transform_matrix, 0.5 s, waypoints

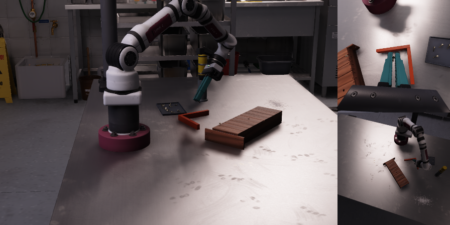R 266 210 89, -51 -42 -75, -31 90 -30, 6. Camera 49 -1636 621, 6 95 -30, 100 -6 -1
matrix: -0.805 -0.306 -0.508 0.266 -0.077 0.904 -0.421 0.210 0.588 -0.300 -0.751 0.089; gripper: 0.006

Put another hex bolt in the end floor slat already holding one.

matrix: -0.450 -0.718 -0.531 0.296 -0.198 0.660 -0.725 0.136 0.871 -0.221 -0.439 0.089; gripper: 0.000
